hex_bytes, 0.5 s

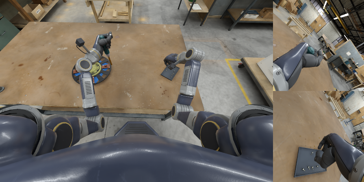R 238 538 467, 8 99 7, -51 -2 86, 0, tips 18 36 107, 19 59 108, 6 43 74, -10 40 65, -21 39 60. L -123 330 499, 89 2 45, 44 7 -89, 0, tips 34 -65 102, 20 -41 66, 6 -39 66, -9 -34 62, -22 -32 59. Base. Head 0 64. Camera 1350, 0 90 44, 100 0 0

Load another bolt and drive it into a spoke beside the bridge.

7707DF95283491284CFFF80080080080080080080080080080080080080080080060858151A8DD7D7804FFF80C8087F3800800800800800800800800800800800800800800800800800
